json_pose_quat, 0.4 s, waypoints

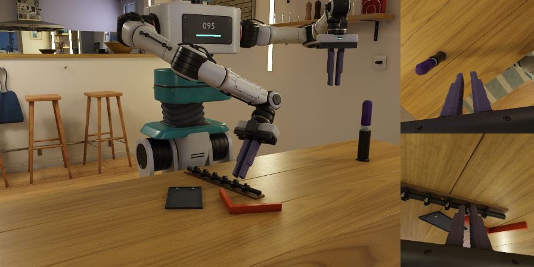R 425 -67 41, 22 -60 -77, 94 34 0, 10. L 359 400 286, 0 0 -100, -50 -87 0, 15. Base. Camera 1261 -707 379, -84 51 -20, 52 86 0
{"right": {"position": [0.425, -0.067, 0.041], "rotation": [0.280, 0.541, 0.768, -0.196], "gripper": 0.010}, "left": {"position": [0.359, 0.400, 0.286], "rotation": [0.001, -0.966, 0.259, -0.001], "gripper": 0.015}, "base": [0.000, 0.000, 0.000]}

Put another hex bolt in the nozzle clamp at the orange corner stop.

{"right": {"position": [0.408, -0.094, 0.071], "rotation": [0.178, 0.615, 0.736, -0.222], "gripper": 0.013}, "left": {"position": [0.359, 0.399, 0.286], "rotation": [0.003, -0.967, 0.256, -0.003]}, "base": [0.000, 0.000, 0.001]}
